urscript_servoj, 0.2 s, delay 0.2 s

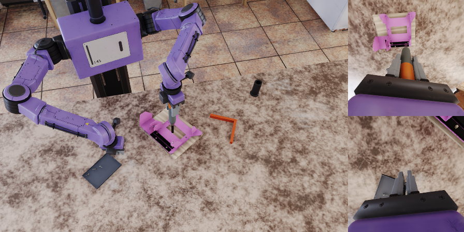R joints 100 35 68 91 87 80 -124, 520 -108 811, -8 20 -98, 49 86 14, 11. L joints 126 23 65 73 87 112 103, 565 127 1042, 1 0 -100, 99 11 1, 30. Torso joints 656. Base. Camera 1162 -136 1932, -52 24 -82, 41 91 0
servoj([1.7427, 0.6160, 1.1910, 1.5945, 1.5106, 1.4015, -2.1642]) # right
rq_move(226) # right
servoj([2.1935, 0.4100, 1.1416, 1.2717, 1.5160, 1.9574, 1.7949]) # left
rq_move(175) # left
set_torso([0.656])
set_base([0.000, 0.000, 0.0000])

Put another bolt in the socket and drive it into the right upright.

servoj([1.8751, 0.7357, 1.0719, 1.8063, 1.2780, 1.2751, -2.4727]) # right
servoj([2.0993, 0.4876, 1.1269, 1.3570, 1.4868, 1.8207, 1.8645]) # left
rq_move(255) # left
set_base([0.000, 0.000, 0.0003])
